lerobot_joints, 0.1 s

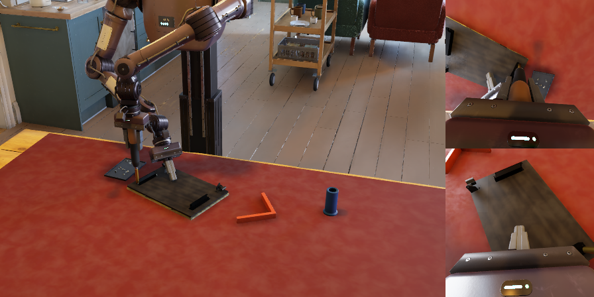R joints 17 23 -75 86 1 -34 -144, 400 71 31, 46 46 -76, 71 -71 0, 0. L joints 90 -3 -121 77 -60 7 -8, 456 -44 171, 1 0 -100, 0 -100 0, 34. Torso joints 861. Base. Camera 1922 746 1007, -85 -27 -46, -30 95 -1
{"right_j1.pos": 16.9, "right_j2.pos": 22.5, "right_j3.pos": -74.6, "right_j4.pos": 85.6, "right_j5.pos": 0.5, "right_j6.pos": -33.9, "right_j7.pos": -144.4, "right_grip.pos": 0, "left_j1.pos": 90.5, "left_j2.pos": -2.8, "left_j3.pos": -120.6, "left_j4.pos": 77.0, "left_j5.pos": -60.3, "left_j6.pos": 6.5, "left_j7.pos": -8.4, "left_grip.pos": 31, "t1.pos": 860.8, "forward.pos": 0.0, "left.pos": 0.0, "turn_left.pos": 0.0}

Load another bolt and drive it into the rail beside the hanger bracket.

{"right_j1.pos": 16.9, "right_j2.pos": 22.2, "right_j3.pos": -74.5, "right_j4.pos": 84.8, "right_j5.pos": 0.1, "right_j6.pos": -33.8, "right_j7.pos": -144.3, "right_grip.pos": 0, "left_j1.pos": 90.1, "left_j2.pos": -2.4, "left_j3.pos": -120.6, "left_j4.pos": 77.0, "left_j5.pos": -59.7, "left_j6.pos": 6.5, "left_j7.pos": -8.7, "left_grip.pos": 0, "t1.pos": 860.3, "forward.pos": 0.0, "left.pos": 0.2, "turn_left.pos": 0.0}
